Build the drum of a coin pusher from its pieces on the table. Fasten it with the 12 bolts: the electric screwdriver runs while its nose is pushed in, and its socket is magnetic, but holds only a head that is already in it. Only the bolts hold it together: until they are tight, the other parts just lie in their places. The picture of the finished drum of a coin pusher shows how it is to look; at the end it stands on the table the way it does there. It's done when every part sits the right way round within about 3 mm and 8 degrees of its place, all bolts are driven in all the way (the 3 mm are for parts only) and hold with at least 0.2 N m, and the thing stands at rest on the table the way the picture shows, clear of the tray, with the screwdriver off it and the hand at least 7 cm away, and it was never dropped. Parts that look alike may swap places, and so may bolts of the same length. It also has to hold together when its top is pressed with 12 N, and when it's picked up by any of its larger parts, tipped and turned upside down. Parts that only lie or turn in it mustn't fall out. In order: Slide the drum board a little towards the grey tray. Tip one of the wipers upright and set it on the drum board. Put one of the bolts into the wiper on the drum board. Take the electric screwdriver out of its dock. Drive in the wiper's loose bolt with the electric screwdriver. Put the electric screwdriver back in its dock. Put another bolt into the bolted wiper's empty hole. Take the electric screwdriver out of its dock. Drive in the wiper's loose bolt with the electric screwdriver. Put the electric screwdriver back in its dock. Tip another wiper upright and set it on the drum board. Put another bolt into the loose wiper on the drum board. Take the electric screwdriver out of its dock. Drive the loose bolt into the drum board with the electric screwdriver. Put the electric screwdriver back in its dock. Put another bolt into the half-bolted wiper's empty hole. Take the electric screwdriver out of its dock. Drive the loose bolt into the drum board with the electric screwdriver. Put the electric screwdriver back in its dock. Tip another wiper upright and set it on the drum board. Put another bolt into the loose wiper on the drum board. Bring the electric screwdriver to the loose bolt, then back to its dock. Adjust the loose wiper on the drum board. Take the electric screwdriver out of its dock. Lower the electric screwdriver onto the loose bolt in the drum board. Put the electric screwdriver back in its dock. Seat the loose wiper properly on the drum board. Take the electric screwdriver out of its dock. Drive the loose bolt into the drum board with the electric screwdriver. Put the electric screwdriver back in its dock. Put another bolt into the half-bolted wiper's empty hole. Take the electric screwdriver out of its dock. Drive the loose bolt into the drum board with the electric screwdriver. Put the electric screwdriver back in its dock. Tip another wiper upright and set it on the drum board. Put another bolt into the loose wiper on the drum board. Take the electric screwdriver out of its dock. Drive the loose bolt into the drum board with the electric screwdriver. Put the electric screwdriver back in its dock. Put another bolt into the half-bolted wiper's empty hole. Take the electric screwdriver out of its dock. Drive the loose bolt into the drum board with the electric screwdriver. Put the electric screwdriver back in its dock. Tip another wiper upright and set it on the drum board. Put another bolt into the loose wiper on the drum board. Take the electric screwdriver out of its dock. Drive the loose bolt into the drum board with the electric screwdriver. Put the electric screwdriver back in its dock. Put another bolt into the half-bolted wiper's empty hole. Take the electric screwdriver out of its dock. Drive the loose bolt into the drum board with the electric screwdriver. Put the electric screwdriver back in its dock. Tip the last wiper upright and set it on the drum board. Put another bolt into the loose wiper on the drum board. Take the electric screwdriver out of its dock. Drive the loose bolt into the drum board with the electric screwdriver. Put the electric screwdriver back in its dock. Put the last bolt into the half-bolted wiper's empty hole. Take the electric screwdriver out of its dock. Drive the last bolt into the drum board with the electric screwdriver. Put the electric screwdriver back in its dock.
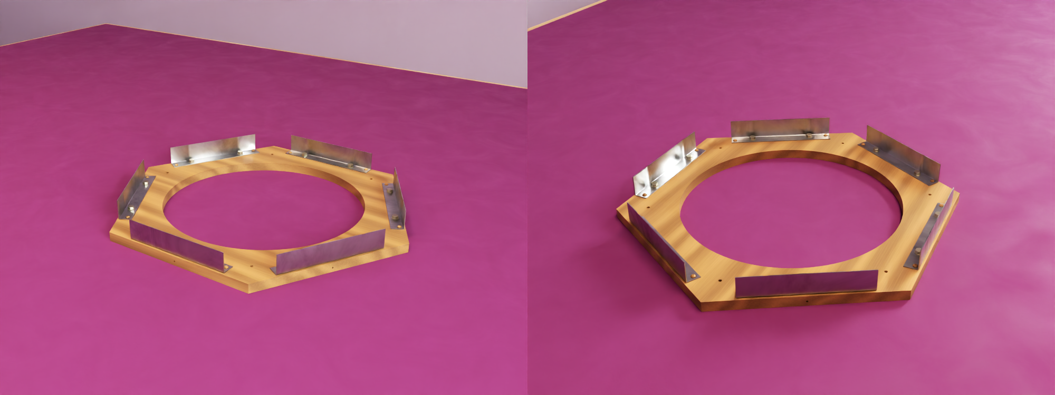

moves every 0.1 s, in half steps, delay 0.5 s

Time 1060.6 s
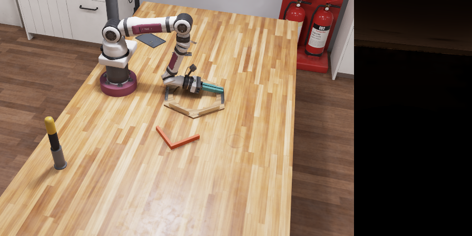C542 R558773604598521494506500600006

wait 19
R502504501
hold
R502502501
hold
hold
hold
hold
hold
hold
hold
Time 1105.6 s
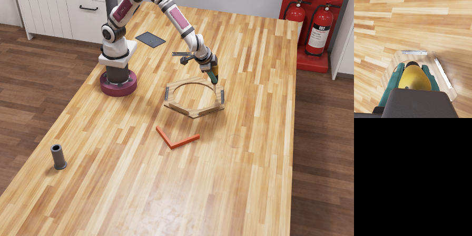C542 R540737577540585534488542410031

R401486447496530509500
R401486447495532511500
R401486447495532511500
R403486448495532511500
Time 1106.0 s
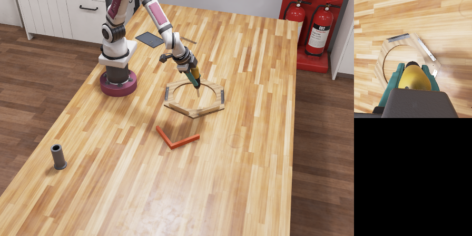C542 R520734566541588523468538413031

R403488448495534511500
R401486447495534511500
R401484447495534511500
R402484445495534511500
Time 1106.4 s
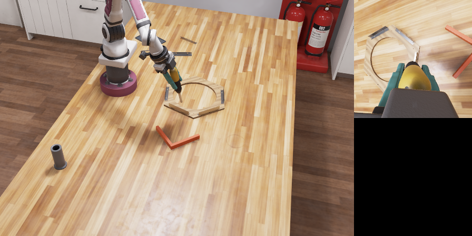C542 R500731555540591511448533422031

R403486443495536511500
R405488444495536511500
R405488444497536512500
R403488443497538512500
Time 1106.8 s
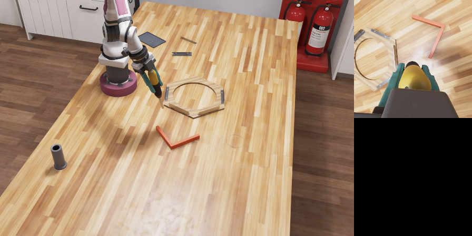C542 R479728544536593500429527435031

R404488441495538511500
R404488441495538511500
R403488443495538511500
R402488440497540512500
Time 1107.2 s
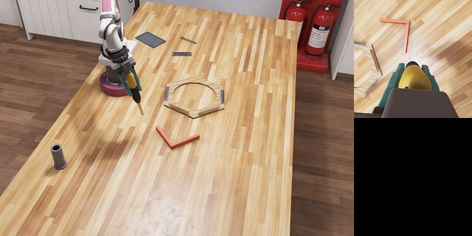C542 R462726535530595490415521451031

R403488439497540512500
R406490438495540511500
R406490438494538513500
R408490437497538512500
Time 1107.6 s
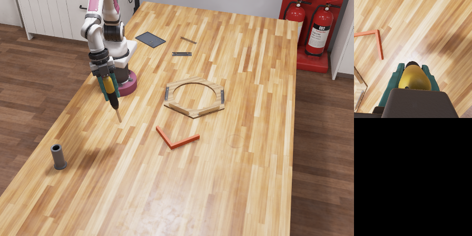C542 R440723522518596480403514478031

R410492438497536512500
R420496444496530509500
R432496452495522506500
R445496461496514505500
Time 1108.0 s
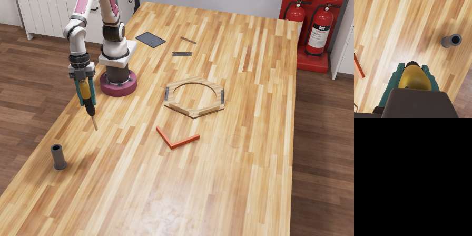C542 R421721510505597475400507505031

R456496471
R468504478
R480512486499500502500
R491524491
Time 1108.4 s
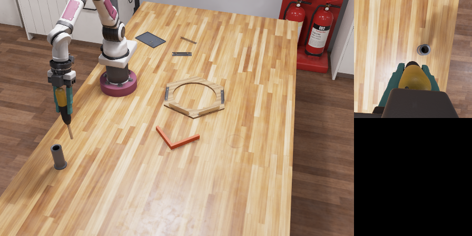C542 R405720499494596474403501525031

R497536496
R501550498
R502560501
R502562501
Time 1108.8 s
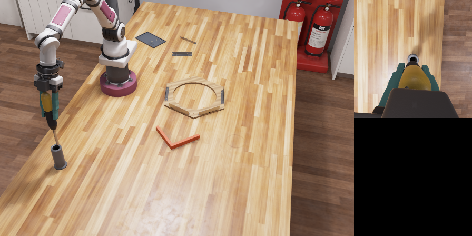C542 R395720493491596473405500531031

R500558500
R500548500
R499534502
R499524502
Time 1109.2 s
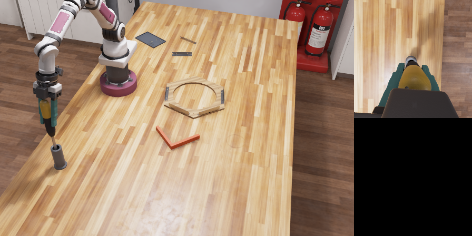C542 R395729492490596473405499531031

R500518500500500500525
R500510500
hold
hold
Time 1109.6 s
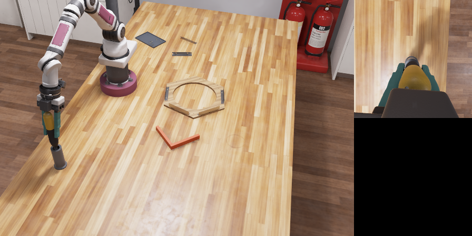C542 R395741492490596473405499531031

hold
hold
hold
hold
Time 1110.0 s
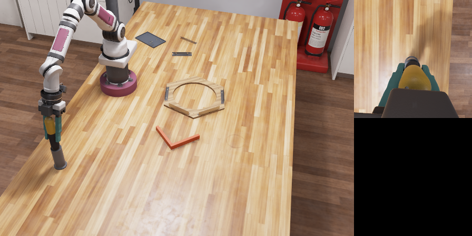C542 R394744492490596473405499531042

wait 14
R502500505
R508500521
R513498542
R521494568
R536494574
R566492547
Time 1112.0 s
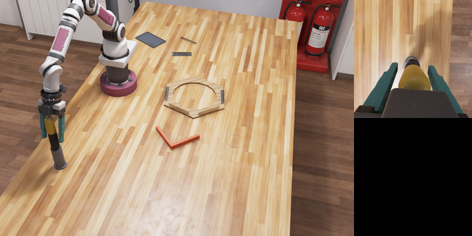C542 R395744492490596473405499531056

R593492513
R608494505
R612496511502500496500
R612500520
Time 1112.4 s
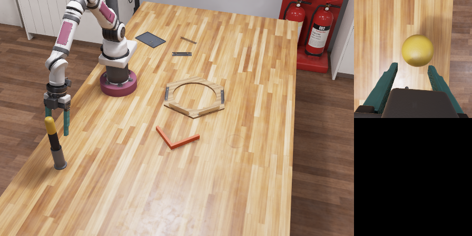C542 R399743504490595472405499531056

R610500530501496494500
R607502540502494492500
R604504547503494488500
R601506552503494488500
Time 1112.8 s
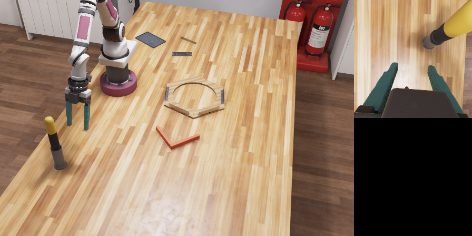C542 R417742506490595472405499531056

R598508560503494488460
R595508567505494489460
R591508570506492487460
R588510575508492488500
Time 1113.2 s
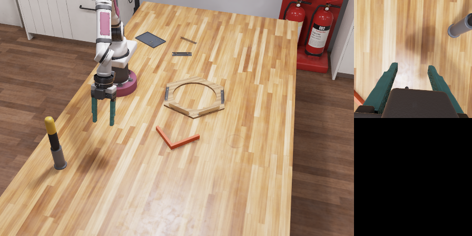C542 R439742513493596472404502529056

R583510577510492489500
R579512581510494489500
R577512585510494489460
R573512588511492492472
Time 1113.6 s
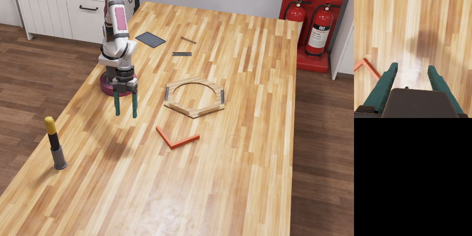C542 R458744525500596474403507525056

R570512591512492493500
R565512593512492493500
R561512595512492494500
R559512599512492494500
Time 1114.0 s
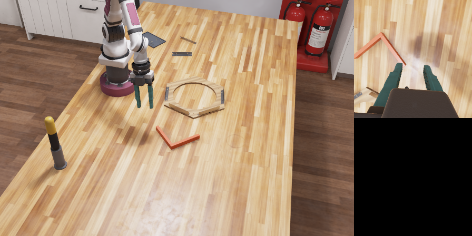C542 R477746543509597479403513520024

R556512602512492497500
R552512604512492497500
R550514605512492497500
R544514607513492500500
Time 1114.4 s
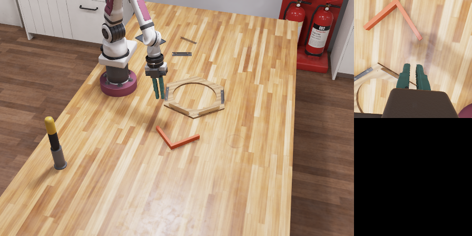C542 R490749561512598485402515516011

R541514610513492502500
R536514610513492502500
R532512610511494501500
R529512611510494502500
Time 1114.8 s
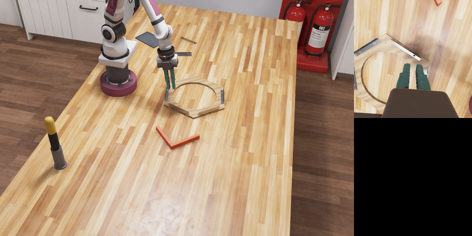C542 R500751582514599492402515512011

R527512612509492504500
R519514613509492504500
R515514613509492504500
R512516614509494504500
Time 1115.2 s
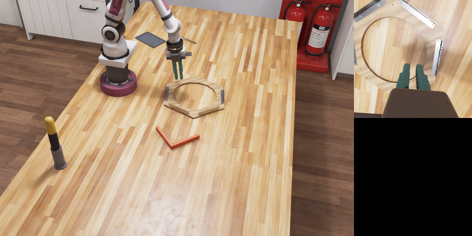C542 R508754604512599498401512508011

R508516614508494506500
R503514614506494505500
R497514614504494506500
R492514616504494506500
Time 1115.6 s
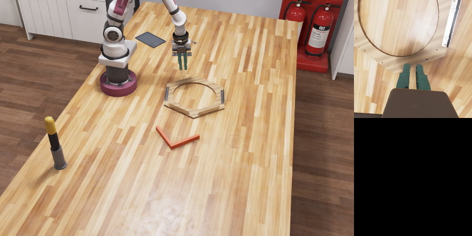C542 R512757626509600502400509503011

R486514613504494506500
R482512613505494504500
R477514613503494504500
R472514611502494505500
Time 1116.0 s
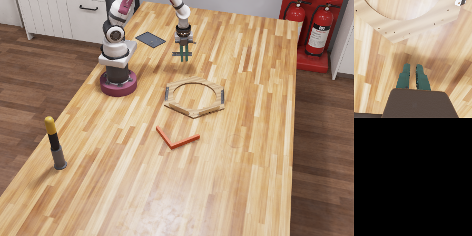C542 R513760649505600504400505499011

R466516610502494505500
R458514606500496504500
R451514603501496503500
R445512598
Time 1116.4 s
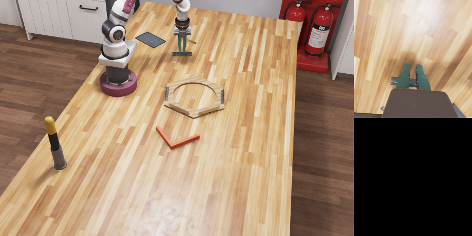C542 R510763672501600503400501495011

R439512595501498503500
R432512592
R429514586
R429512570
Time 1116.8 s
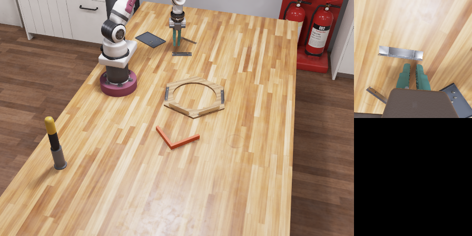C542 R503765690499600502400499492011

R438510552
R451508534
R466508521
R483504512
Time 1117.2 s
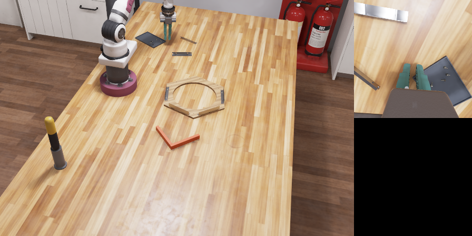C542 R488768711498600501400498491011

hold
R500500500
hold
hold
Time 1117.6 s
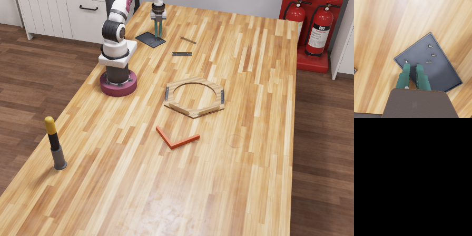C542 R478770719498600501400498491011

hold
hold
hold
hold
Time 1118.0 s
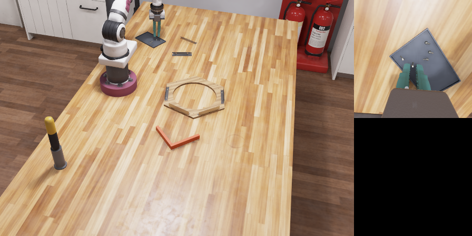C542 R477771719498600502400498491011

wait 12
R499508506
R497526516
R496540522
R498534519
hold
hold
hold
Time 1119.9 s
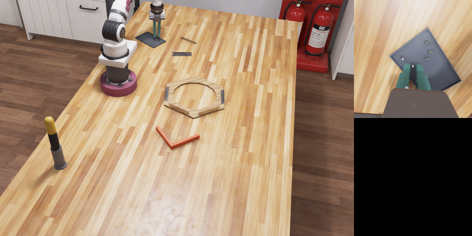C542 R477772720497600502400498491011

hold
hold
hold
hold
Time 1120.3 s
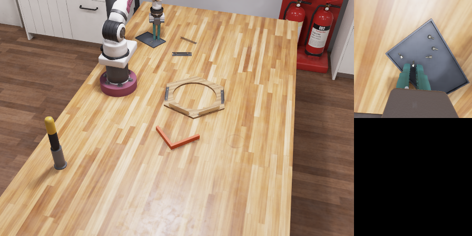C542 R477777723497600502400498491011

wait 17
R500500500500500500490
hold
hold
hold
hold
hold
hold
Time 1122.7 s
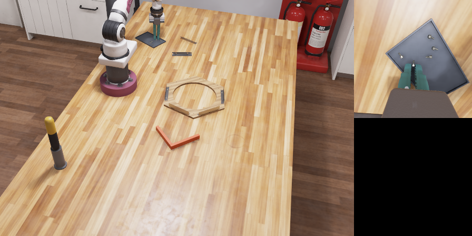C542 R477777723497600502400498491006

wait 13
R500498500
R501484498
R503468493
R516460470497500505500
R532460442494504513500
R546466422492510525500
R550474413493514539500
R549482410496516547500
R548486412501518549500
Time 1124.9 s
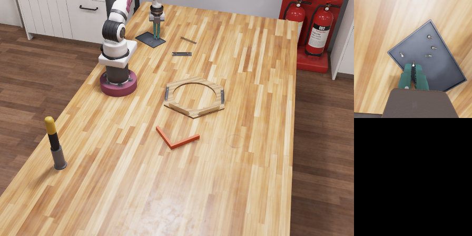C542 R477773722497600502400498491006

R547488414511520547500
R547490414518522546500
R547492414527526541500
R548492417531530537500
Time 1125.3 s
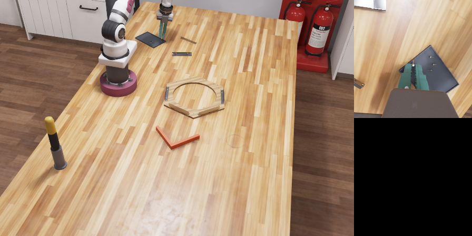C542 R487766706477597500403477499006

R548490417536534531500
R549492415539536525500
R549494415543540516500
R549496415547546509500
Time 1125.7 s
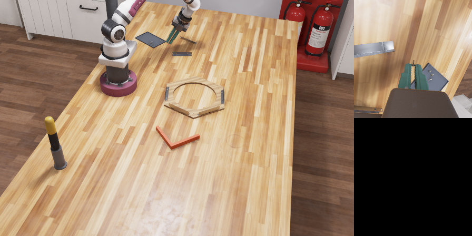C542 R496763688448584515416446508006

R550496413546552502500
R549498410543556494500
R549498410538558485500
R550498413533562478500
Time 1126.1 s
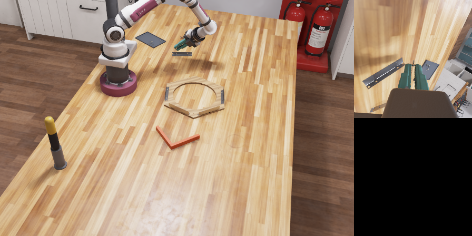C542 R506761671440563549432428510006

R550496417525564474500
R549496419520566472500
R546498422513566468500
R543500423504568469500
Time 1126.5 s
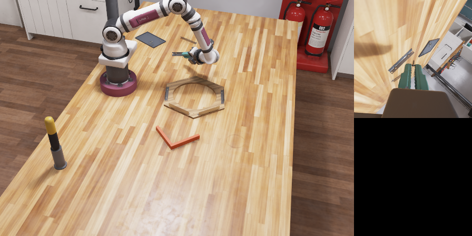C542 R516761654466541585435425510006

R545500424495568469500
R544500426490568471500
R543500427482568472500
R543500427476566475500
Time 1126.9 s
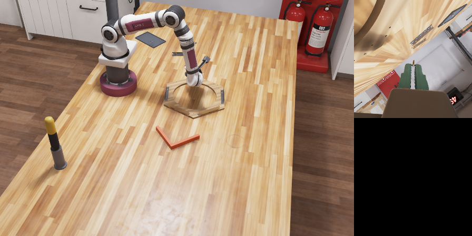C542 R526760637514526595430435529006

R542502429472566480500
R542502429468566483500
R540504428464566487500
R540504428461562493500
